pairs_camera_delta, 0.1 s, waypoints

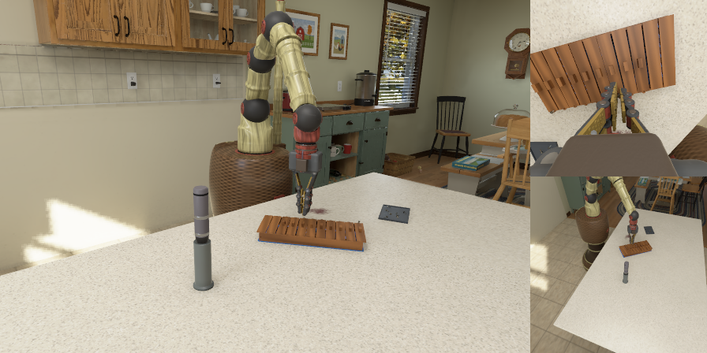R 119 97 1153, -2 96 27, -93 -11 35, 4. Base. Camera 474, 2 -96 -27

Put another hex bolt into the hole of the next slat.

position x=+95 y=+6 z=-10 rotation rx=+0.4 ry=-7.7 rz=-1.7 grip=-2 | base forward=+0 left=+0 turn_left=+0.0
